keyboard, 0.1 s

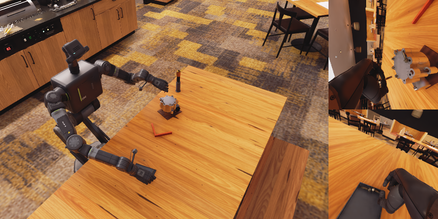R -116 1355 850, 23 94 25, 89 -10 -44, 4, tips 18 33 106, 18 61 108, 6 44 74, -10 40 67, -21 39 60. L -2 1175 1510, 58 70 42, -65 9 76, 0, tips 18 -37 106, 20 -52 108, 6 -45 63, -10 -43 56, -22 -42 51. Base. Camera 1383, -1 67 74, 100 2 0

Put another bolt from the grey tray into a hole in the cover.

L> d4 f9 w6 i1 q2 j1
